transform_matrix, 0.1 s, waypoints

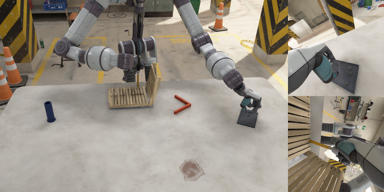R 310 -104 159, 7 90 -44, -99 2 -12, 0, tips 84 117 98, 31 59 101, 7 50 88. L 836 275 36, 12 2 -99, -16 -99 -4, 0, tips 24 -49 133, 28 -65 135, 9 -55 84. Base. Camera 1711 -815 966, -75 37 -54, 44 90 0
right matrix: 0.095 -0.993 0.070 0.310 -0.445 0.020 0.895 -0.104 -0.890 -0.116 -0.440 0.159; gripper: 0.000; thumb: 0.084 0.117 0.098; index: 0.031 0.059 0.101; middle: 0.007 0.050 0.088
left matrix: 0.980 -0.161 0.116 0.836 -0.164 -0.986 0.017 0.275 0.112 -0.036 -0.993 0.036; gripper: 0.000; thumb: 0.024 -0.049 0.133; index: 0.028 -0.065 0.135; middle: 0.009 -0.055 0.084
base: 0.000 0.000 0.000

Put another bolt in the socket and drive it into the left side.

right matrix: 0.206 -0.972 0.113 0.293 -0.297 0.048 0.954 -0.125 -0.932 -0.230 -0.278 0.166; thumb: 0.083 0.118 0.098; index: 0.032 0.058 0.097; middle: 0.007 0.052 0.083
left matrix: 0.916 -0.384 0.117 0.803 -0.367 -0.920 -0.140 0.213 0.161 0.086 -0.983 0.045; thumb: 0.025 -0.052 0.131; index: 0.029 -0.062 0.134
base: 0.000 -0.001 0.001
